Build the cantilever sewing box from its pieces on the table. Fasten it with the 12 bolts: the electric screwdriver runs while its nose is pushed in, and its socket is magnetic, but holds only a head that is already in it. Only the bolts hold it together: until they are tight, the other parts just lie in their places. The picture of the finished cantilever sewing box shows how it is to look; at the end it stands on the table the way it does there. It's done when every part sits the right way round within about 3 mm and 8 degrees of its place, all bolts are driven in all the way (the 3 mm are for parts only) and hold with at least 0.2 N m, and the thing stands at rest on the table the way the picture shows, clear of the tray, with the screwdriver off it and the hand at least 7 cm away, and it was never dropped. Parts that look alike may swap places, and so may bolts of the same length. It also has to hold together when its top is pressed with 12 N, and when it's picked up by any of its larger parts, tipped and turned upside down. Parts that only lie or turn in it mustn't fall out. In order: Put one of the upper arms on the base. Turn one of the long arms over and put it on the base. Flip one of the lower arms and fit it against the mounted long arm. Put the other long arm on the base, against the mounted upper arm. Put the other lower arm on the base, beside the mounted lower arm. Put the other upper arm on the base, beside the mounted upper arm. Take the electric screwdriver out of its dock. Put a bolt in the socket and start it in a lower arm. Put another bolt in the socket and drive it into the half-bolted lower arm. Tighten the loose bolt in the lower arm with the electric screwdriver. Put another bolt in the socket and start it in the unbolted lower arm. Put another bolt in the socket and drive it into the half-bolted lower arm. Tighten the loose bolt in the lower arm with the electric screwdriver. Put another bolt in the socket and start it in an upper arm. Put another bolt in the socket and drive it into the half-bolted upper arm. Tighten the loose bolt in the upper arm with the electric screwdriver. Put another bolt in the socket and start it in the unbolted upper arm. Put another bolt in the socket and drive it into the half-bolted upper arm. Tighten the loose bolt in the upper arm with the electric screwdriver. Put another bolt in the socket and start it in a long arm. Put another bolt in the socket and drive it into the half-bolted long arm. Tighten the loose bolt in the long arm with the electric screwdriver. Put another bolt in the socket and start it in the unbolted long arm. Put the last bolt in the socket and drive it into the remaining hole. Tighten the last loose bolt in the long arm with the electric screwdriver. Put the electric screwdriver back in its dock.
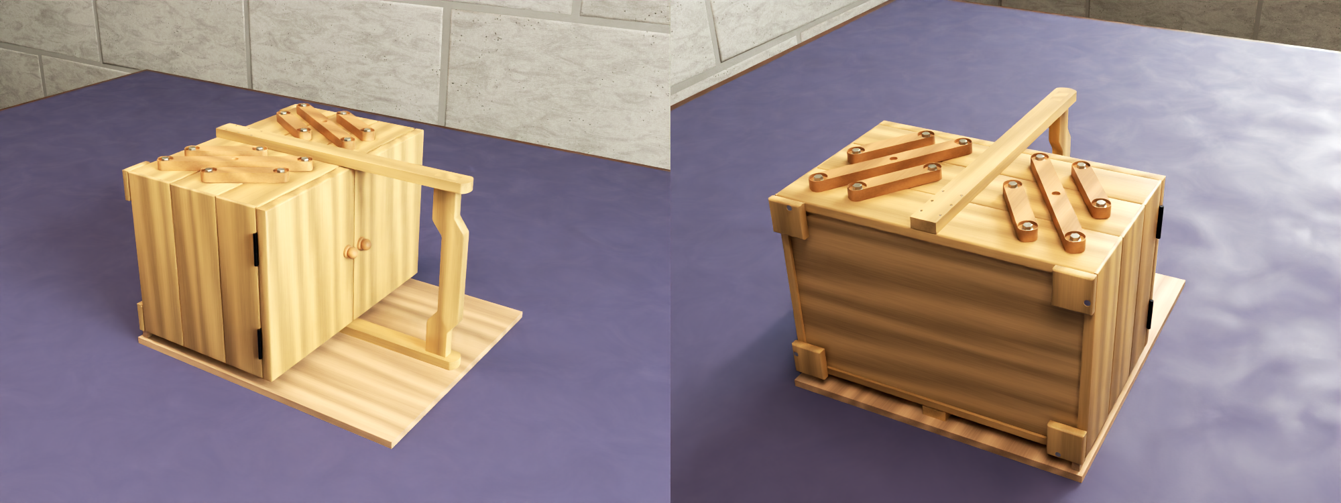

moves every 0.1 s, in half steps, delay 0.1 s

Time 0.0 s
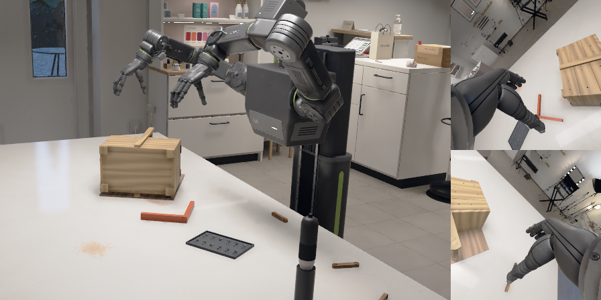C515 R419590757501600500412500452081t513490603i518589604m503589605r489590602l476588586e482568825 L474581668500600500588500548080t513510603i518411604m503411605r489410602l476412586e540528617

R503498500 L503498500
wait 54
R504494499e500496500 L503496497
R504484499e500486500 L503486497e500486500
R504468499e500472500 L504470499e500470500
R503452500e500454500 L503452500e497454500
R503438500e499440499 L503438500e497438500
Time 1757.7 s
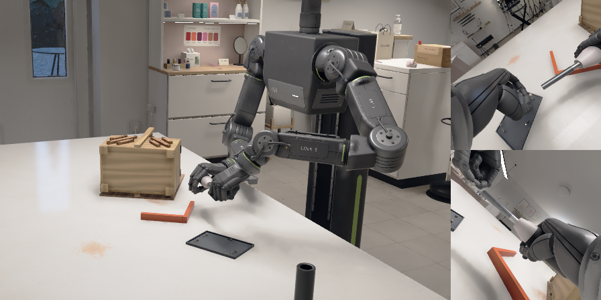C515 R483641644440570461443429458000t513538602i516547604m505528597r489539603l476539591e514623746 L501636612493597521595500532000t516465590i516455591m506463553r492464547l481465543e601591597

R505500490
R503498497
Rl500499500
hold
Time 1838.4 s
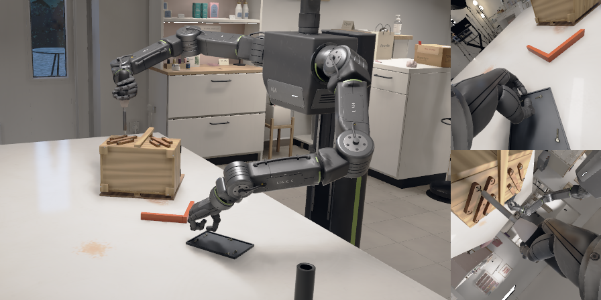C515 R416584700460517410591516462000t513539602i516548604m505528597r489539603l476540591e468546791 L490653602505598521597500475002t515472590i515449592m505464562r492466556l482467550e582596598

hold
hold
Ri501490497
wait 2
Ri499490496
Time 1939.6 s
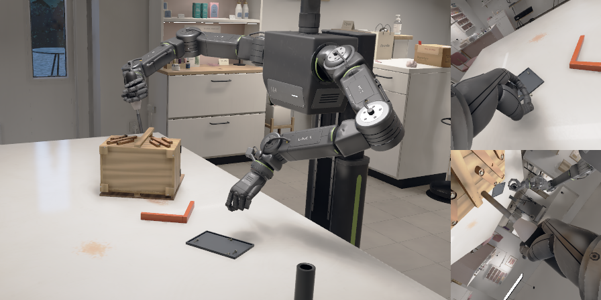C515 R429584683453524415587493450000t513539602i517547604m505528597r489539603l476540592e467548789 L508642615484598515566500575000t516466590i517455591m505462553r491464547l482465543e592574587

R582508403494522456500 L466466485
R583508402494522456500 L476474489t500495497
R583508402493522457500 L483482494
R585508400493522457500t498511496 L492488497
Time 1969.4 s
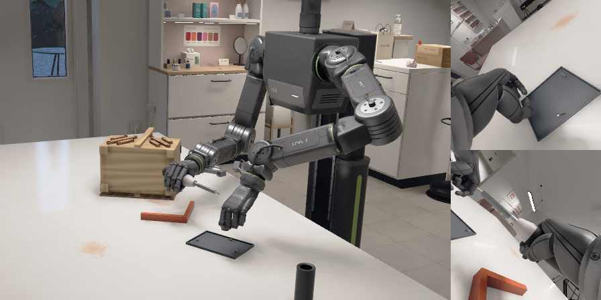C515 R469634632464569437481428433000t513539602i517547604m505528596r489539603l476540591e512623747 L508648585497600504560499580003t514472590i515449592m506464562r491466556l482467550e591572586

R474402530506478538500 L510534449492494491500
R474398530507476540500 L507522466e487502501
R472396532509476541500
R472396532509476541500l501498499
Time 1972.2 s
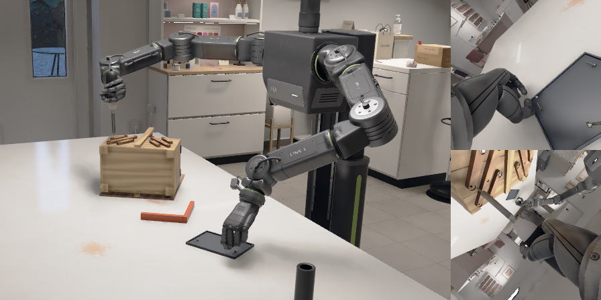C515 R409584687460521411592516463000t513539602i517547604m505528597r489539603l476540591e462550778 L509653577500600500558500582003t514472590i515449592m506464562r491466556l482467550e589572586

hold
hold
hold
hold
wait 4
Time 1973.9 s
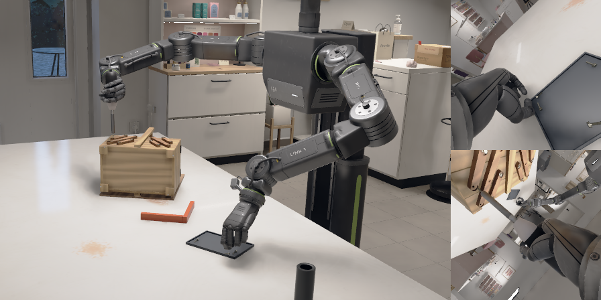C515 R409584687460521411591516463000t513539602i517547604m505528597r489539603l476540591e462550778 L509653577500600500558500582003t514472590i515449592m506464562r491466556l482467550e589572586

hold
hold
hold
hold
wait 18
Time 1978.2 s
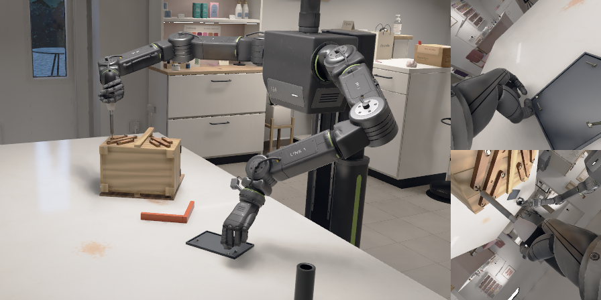C515 R408584687460521411591516463000t513539602i517547604m505528597r489539603l476540591e462550777 L509653577500600500558500582003t514472590i515449592m506464562r491466556l482467550e589572586

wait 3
R503498500
hold
R503500500
hold
R503502500
hold
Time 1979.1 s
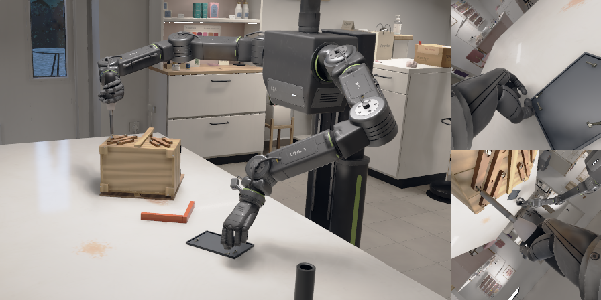C515 R408584687460521411591516463000t513539602i517547604m505528597r489539603l476540591e462551777 L509653577500600500558500582003t514472590i515449592m506464562r491466556l482467550e589572586

R501502501
Rl499499500
R503500503
R504500502
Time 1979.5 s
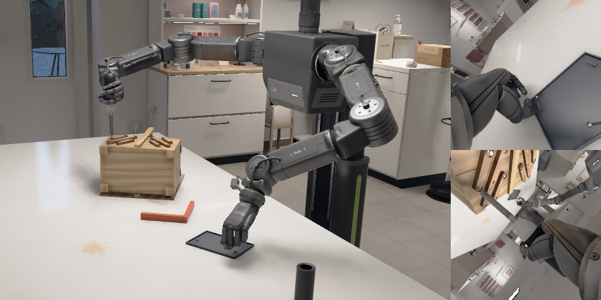C515 R407585687460521411591516463000t513539602i517547604m505528597r489539603l476540591e462551777 L509653577500600500558500582003t514472590i515449592m506464562r491466556l482467550e589572586

hold
R501498501
R501496501
hold
hold
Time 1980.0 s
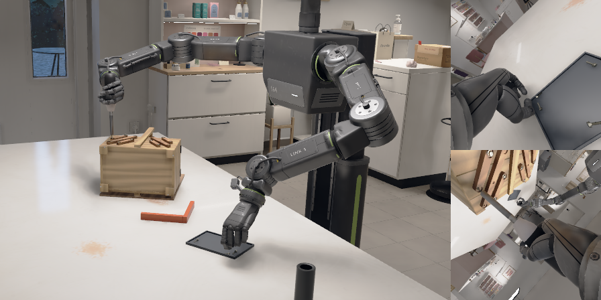C515 R407585687460521411591516463000t513539602i517547604m505528597r489539603l476540591e462551777 L509653577500600500558500582003t514472590i515449592m506464562r491466556l482467550e589572586

Rl500498499
hold
hold
R504498502
hold
Rl499499500
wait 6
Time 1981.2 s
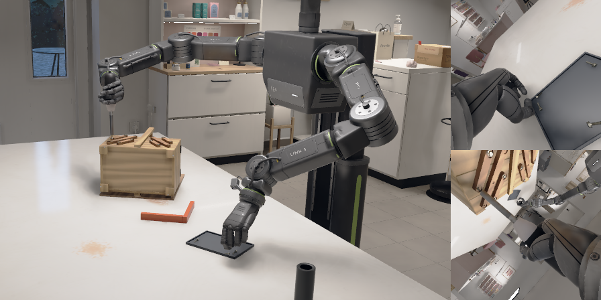C515 R408585687460521411591516463000t513539602i517547604m505528597r489539603l476540591e462551777 L509653577500600500558500582003t514472590i515449592m506464562r491466556l482467550e589572586

R503494500
R503492500
hold
hold
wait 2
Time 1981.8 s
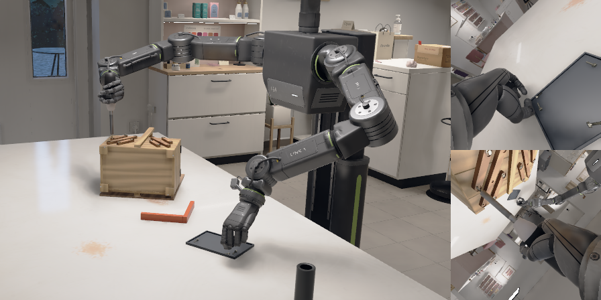C515 R408584687460521411591516463000t513539602i517547604m505528597r489539603l476540591e462551777 L509653577500600500558500582003t514472590i515449592m506464562r491466556l482467550e589572586

hold
hold
hold
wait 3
Rl500498500
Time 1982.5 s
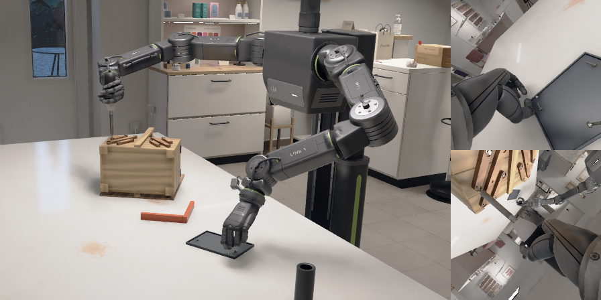C515 R408584687460521411591516463000t513539602i517547604m505528597r489539603l476540591e462551777 L509653577500600500558500582003t514472590i515449592m506464562r491466556l482467550e589572586

hold
hold
Rt498511496
hold
hold
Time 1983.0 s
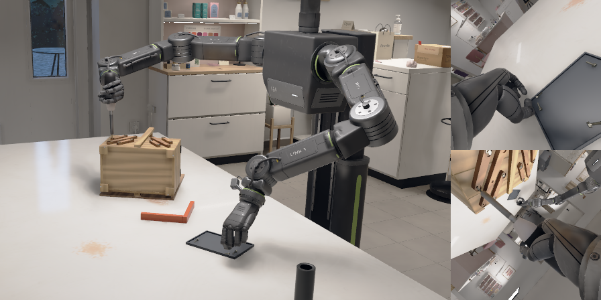C515 R408584687460521411591516463000t513539602i517547604m505528597r489539603l476540591e462551777 L509653577500600500558500582003t514472590i515449592m506464562r491466556l482467550e589572586

hold
hold
R506498500
R506500500
Rl501498499
R504502502
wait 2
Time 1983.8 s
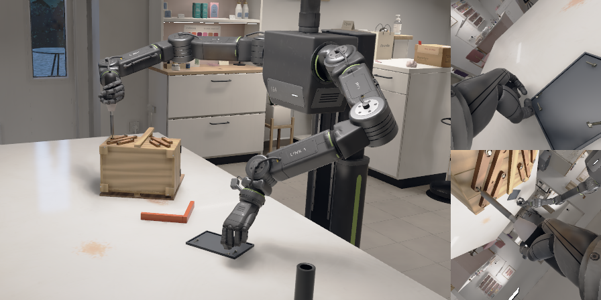C515 R408585687460521411591516463000t513539602i517547604m505528597r489539603l477539591e462551777 L509653577500600500558500582003t514472590i515449592m506464562r491466556l482467550e589572586

R501498501t499512495
Rl500499500
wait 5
R503498500
R504500502
hold
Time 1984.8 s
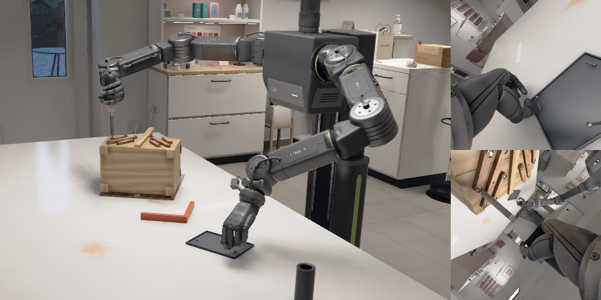C515 R408585687460521411591516463000t513539602i517547604m505528597r489539603l476540591e462551777 L509653577500600500558500582003t514472590i515449592m506464562r491466556l482467550e589572586

R504500502
hold
Rt498512495m501500500
R503498500
Rm500499500
R504498499m500498499
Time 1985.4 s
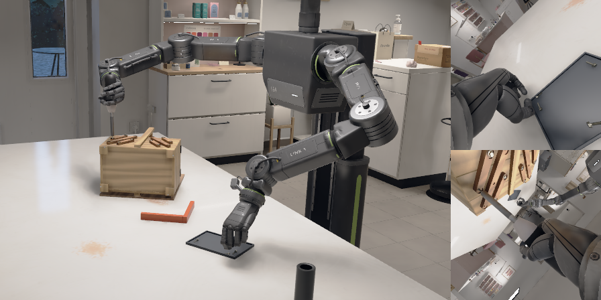C515 R408586687460521411591516463000t513539602i517547604m505528597r489539603l476540591e462551777 L509653577500600500558500582003t514472590i515449592m506464562r491466556l482467550e589572586

hold
Rm500499499
R503500500l501498499
hold
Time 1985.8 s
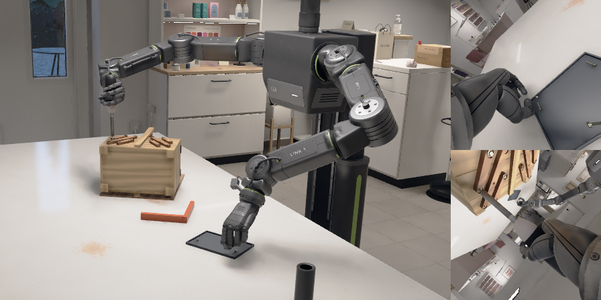C515 R408586687460521411591516463000t513539602i517547604m505528597r489539603l476540591e462551777 L509653577500600500558500582003t514472590i515449592m506464562r491466556l482467550e589572586

R503500503
R503500503
hold
R504500502l500499500
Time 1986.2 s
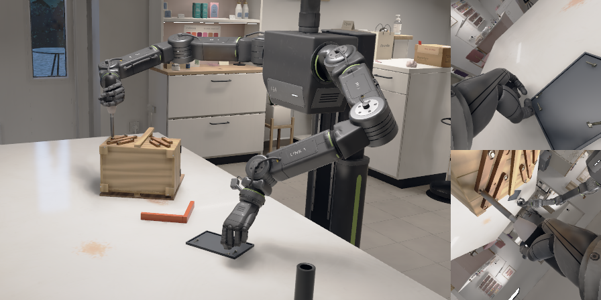C515 R408587687460521411591516463000t513539602i517547604m505528597r489539603l477539591e462552777 L509653577500600500558500582003t514472590i515449592m506464562r491466556l482467550e589572586

R503500500
R503502500
hold
R503498500
hold
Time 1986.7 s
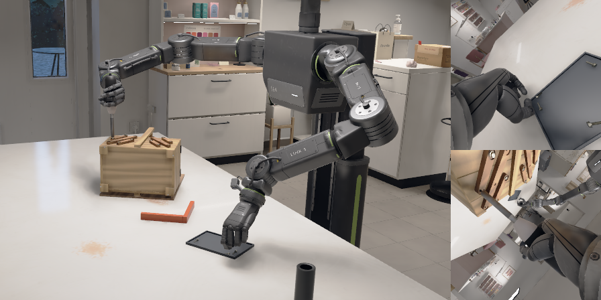C515 R408587687460521411591517463000t513539602i517547604m505528597r489539603l476540591e462552777 L509653577500600500558500582003t514472590i515449592m506464562r491466556l482467550e589572586

R501496501
hold
hold
hold
hold
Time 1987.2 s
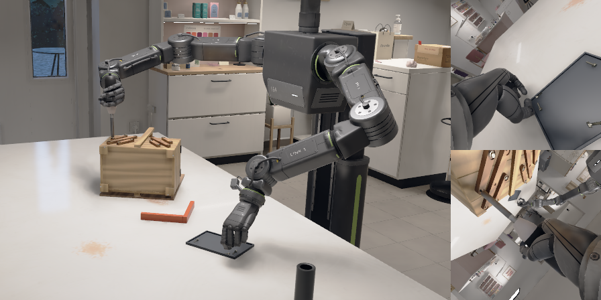C515 R408587687460521411591516463000t513539602i517547604m505528597r489539603l476540591e462552777 L509653577500600500558500582003t514472590i515449592m506464562r491466556l482467550e589572586

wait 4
R504498502
hold
hold
Rl501498499
hold
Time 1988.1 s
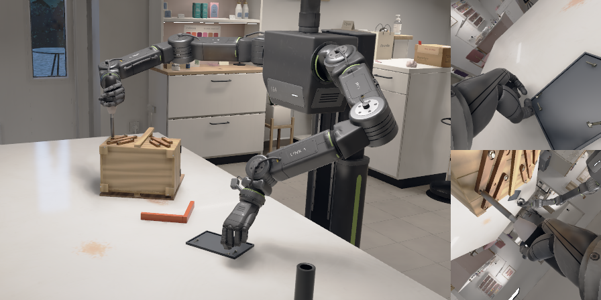C515 R408587687460521411591517463000t513539602i517547604m505528597r489539603l476540591e462552777 L509653577500600500558500582003t514472590i515449592m506464562r491466556l482467550e589572586

Rt498511495
hold
hold
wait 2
Rt499511496
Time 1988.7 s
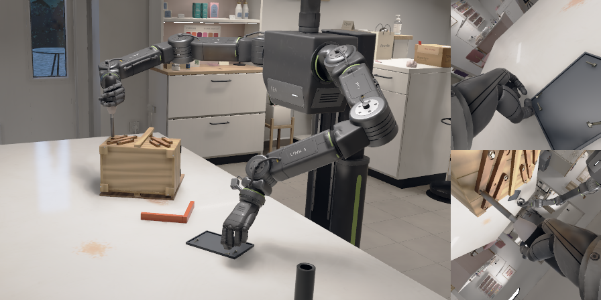C515 R408587687460521411591516463000t513539602i517547604m505528597r489539603l477539591e462552777 L509653577500600500558500582003t514472590i515449592m506464562r491466556l482467550e589572586

Rl500499500
hold
hold
hold
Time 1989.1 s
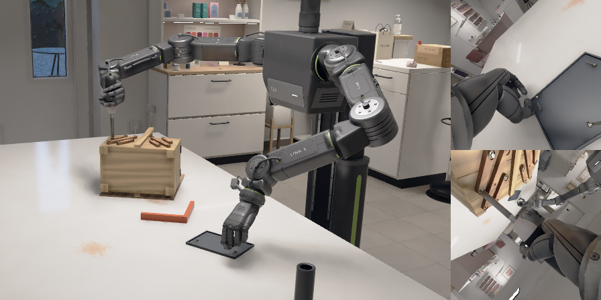C515 R408587687460521411591517463000t513539602i517547604m505528597r489539603l476540591e462552777 L509653577500600500558500582003t514472590i515449592m506464562r491466556l482467550e589572586

hold
hold
hold
hold
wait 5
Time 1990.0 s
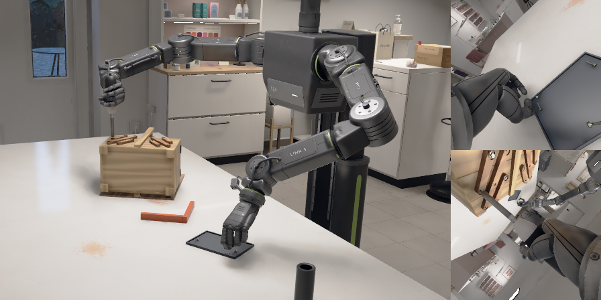C515 R408587687460521411591517463000t513539602i517547604m505528597r489539603l476539591e462552777 L509653577500600500558500582003t514472590i515449592m506464562r491466556l482467550e589572586

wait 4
Rl501498499
hold
hold
hold
Rl500499500
R501496501
R501494501
R499494501
hold
hold
hold
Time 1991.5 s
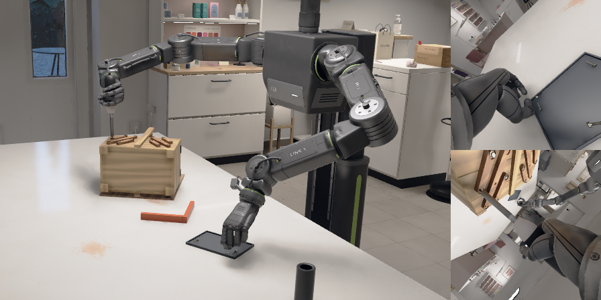C515 R408586687460521411591516463000t513539602i517547604m505528597r489539603l476540591e461552776 L509653577500600500558500582003t514472590i515449592m506464562r491466556l482467550e589572586

R504498502
R504500502
hold
R503500500
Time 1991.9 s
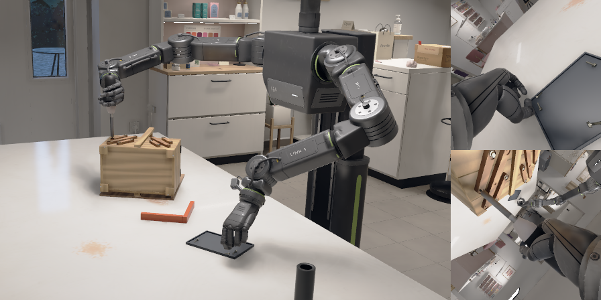C515 R408587687460521411591517463000t513539602i517547604m505528597r489539603l476540591e462552777 L509653577500600500558500582003t514472590i515449592m506464562r491466556l482467550e589572586

hold
hold
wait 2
Rt498512495
hold
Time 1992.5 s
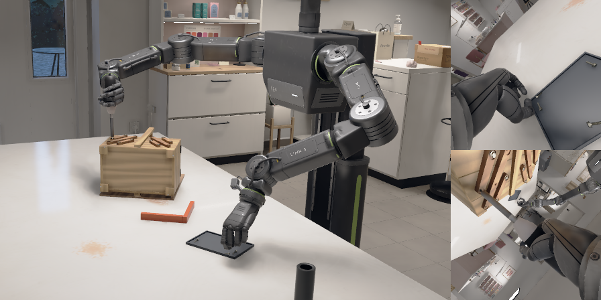C515 R408587687460521411591517463000t513539602i517547604m505528597r489539603l476540591e461552776 L509653577500600500558500582003t514472590i515449592m506464562r491466556l482467550e589572586

hold
R504494502
Rl501498499
R504492502
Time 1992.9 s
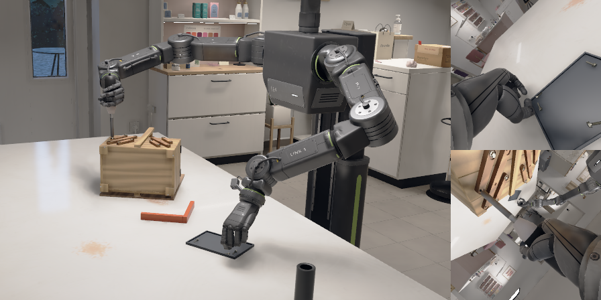C515 R408587687460521411591517463000t513539602i517547604m505528597r489539603l477539591e462552777 L509653577500600500558500582003t514472590i515449592m506464562r491466556l482467550e589572586

R504494502
R504496502
R501500501l500499500
hold
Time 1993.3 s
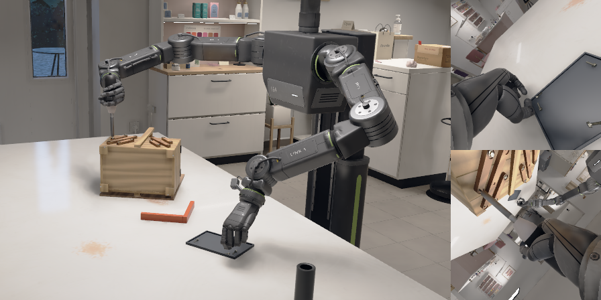C515 R408586687460521411591517463000t513539602i517547604m505528597r489539603l477539591e462552777 L509653577500600500558500582003t514472590i515449592m506464562r491466556l482467550e589572586

R503502500
hold
R504500502
hold
hold
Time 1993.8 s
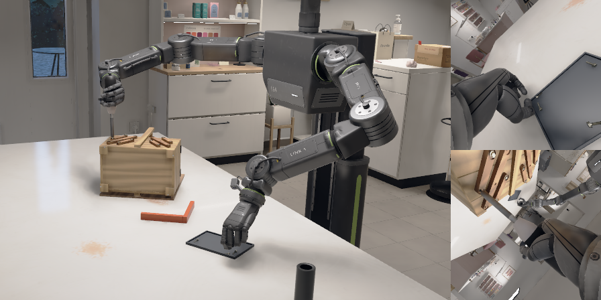C515 R408587687460521411591517463000t513539602i517547604m505528597r489539603l476539591e462552777 L509653577500600500558500582003t514472590i515449592m506464562r491466556l482467550e589572586

hold
hold
hold
hold
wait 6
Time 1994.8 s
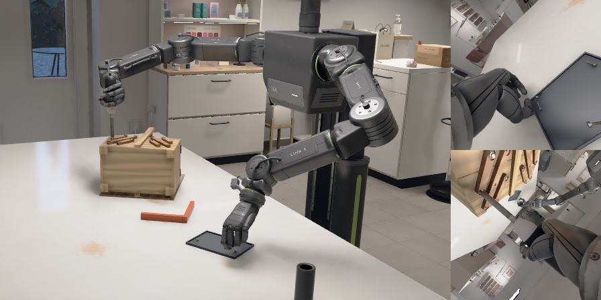C515 R408587687460521411591517463000t513539602i517547604m505528597r489539603l476539591e461552777 L509653577500600500558500582003t514472590i515449592m506464562r491466556l482467550e589572586

R501496501
R501494501
R503492503
hold
R504494502
R504498502
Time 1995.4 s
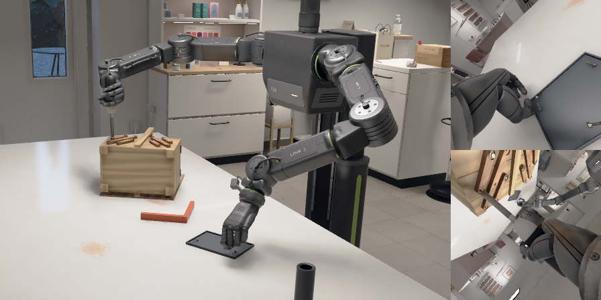C515 R408586687460521411591516463000t513539602i517547604m505528597r489539603l476539591e462552777 L509653577500600500558500582003t514472590i515449592m506464562r491466556l482467550e589572586

hold
hold
R501500501
Rt499511495
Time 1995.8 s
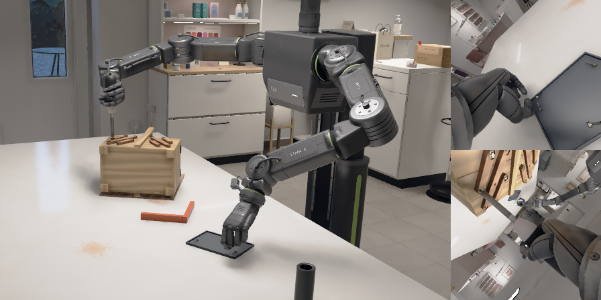C515 R408587687460521411591517463000t513539602i517547604m505528597r489539603l476539591e462552777 L509653577500600500558500582003t514472590i515449592m506464562r491466556l482467550e589572586

R504500502
hold
hold
Rt499511496
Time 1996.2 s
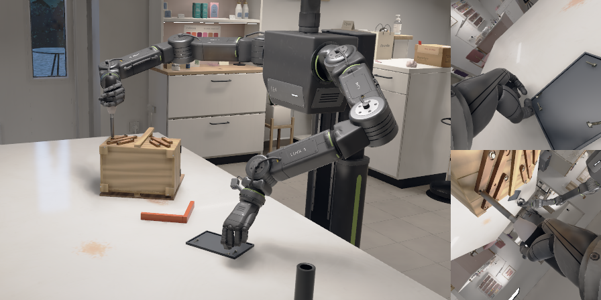C515 R408587687460521411591517463000t513539602i517547604m505528597r489539603l476539591e462552777 L509653577500600500558500582003t514472590i515449592m506464562r491466556l482467550e589572586

hold
hold
hold
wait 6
R501498501
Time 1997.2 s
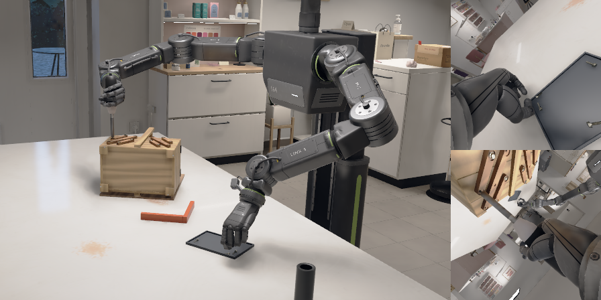C515 R408587687460521411591517463000t513539602i517547604m505528597r489539603l476539591e462552777 L509653577500600500558500582003t514472590i515449592m506464562r491466556l482467550e589572586

R501496501
R500494500
hold
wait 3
R503498500
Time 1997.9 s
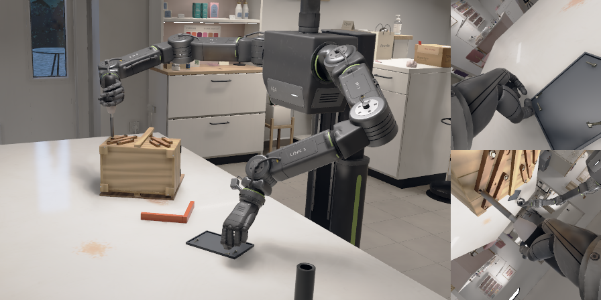C515 R408586687460521411591516463000t513539602i517547604m505528597r489539603l476539591e462552777 L509653577500600500558500582003t514472590i515449592m506464562r491466556l482467550e589572586

R503500500
R503502500
hold
Ri500492498
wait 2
Ri499490496
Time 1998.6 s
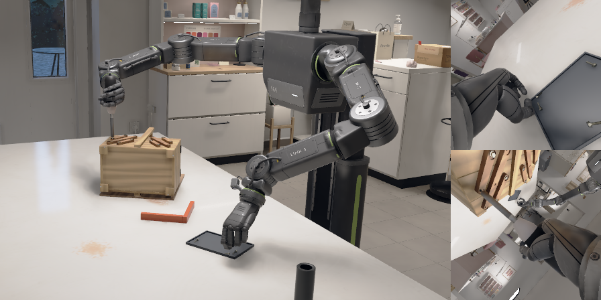C515 R408587687460521411591516463000t514539602i517547605m505528597r489539603l476539591e461552776 L509653577500600500558500582003t514472590i515449592m506464562r491466556l482467550e589572586

hold
hold
Ri500492498
hold
hold
Rt498511495i500490496
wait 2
R501496501t498511496i500492497
R501494501
R501492501
R501492501
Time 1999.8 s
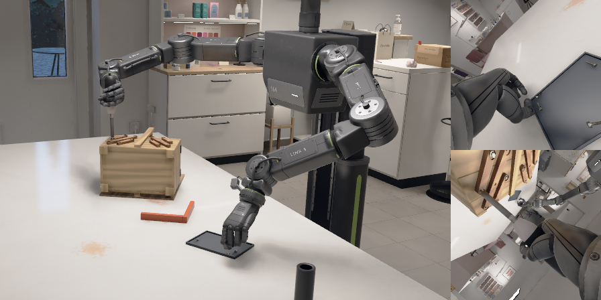C515 R408587687460521411591516463000t513539602i516547604m505528597r489539603l476539591e461552776 L509653577500600500558500582003t514472590i515449592m506464562r491466556l482467550e589572586

R501494501
R501498501
hold
R503500500
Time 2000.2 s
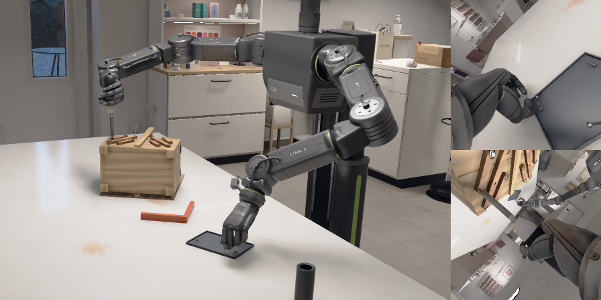C515 R408586687460521411591516463000t513539602i516547604m505528597r489539603l476539591e461552776 L509653577500600500558500582003t514472590i515449592m506464562r491466556l482467550e589572586

R504500502
R504502502
hold
hold
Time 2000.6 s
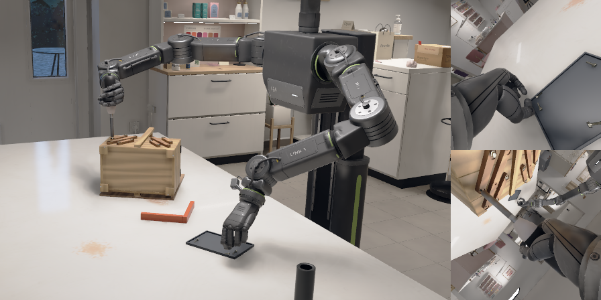C515 R408587687460521411591516463000t513539602i516547604m505528597r489539603l476539591e461552776 L509653577500600500558500582003t514472590i515449592m506464562r491466556l482467550e589572586

hold
hold
hold
Rl500499500
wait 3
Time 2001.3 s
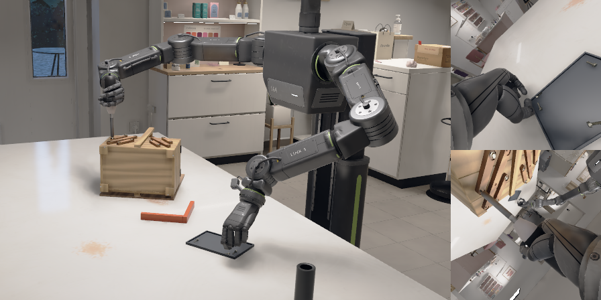C515 R408587687460521411591517463000t513539602i516547604m505528597r489539603l476539591e461552776 L509653577500600500558500582003t514472590i515449592m506464562r491466556l482467550e589572586

Rl501498499
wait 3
R501496501
R501494501
R503492500
R501492499
Rm500500501
R503496500m500500501
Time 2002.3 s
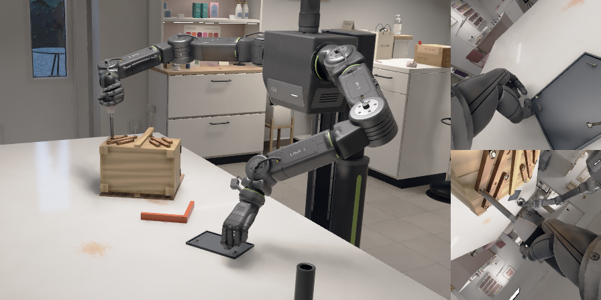C515 R408586686460521411591516463000t513539602i516547604m505528597r489539603l476539591e461552776 L509653577500600500558500582003t514472590i515449592m506464562r491466556l482467550e589572586

Rm500500499
R504500502
R503502500m500499499l500499500
hold
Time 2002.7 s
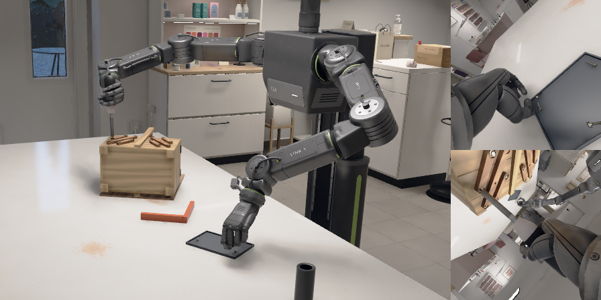C515 R408587686460521411591516463000t513539602i516548604m505528597r489539603l476540591e461552776 L509653577500600500558500582003t514472590i515449592m506464562r491466556l482467550e589572586

R503500500
hold
hold
hold
